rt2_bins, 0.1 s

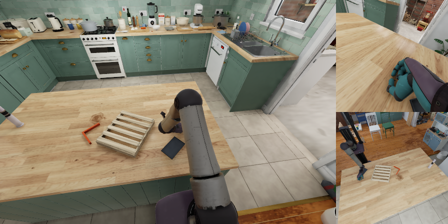R 631 6 2, 37 6 -93, 23 -97 3, 1, tips 18 35 106, 18 59 108, 7 43 74, -10 40 66, -21 39 60. Base. Camera 24 144 809, 70 -9 -71, -13 -99 0

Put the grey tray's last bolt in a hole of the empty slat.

0 128 128 127 128 128 128 253 128 128 128 128 128 128 128 128 128 128 128 128 128 128 128 128 128 128
